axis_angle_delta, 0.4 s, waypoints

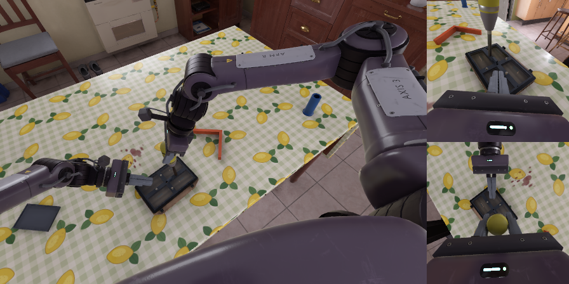R 469 -3 165, 8 41 -91, 98 -17 0, 37. L 465 83 39, -22 -86 -46, -97 26 -1, 1. Base. Head -20 55. Camera 122 -24 683, 54 -20 -82, -34 -94 0

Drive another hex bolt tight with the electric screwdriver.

right position: 0.0 -0.1 -0.5; rotation: -1.00 0.04 -0.01 0.3; gripper: 0.0
left position: 0.0 0.1 -0.2; rotation: 0.96 0.23 0.19 0.5; gripper: 0.5
base: 0.0 0.0 0.0
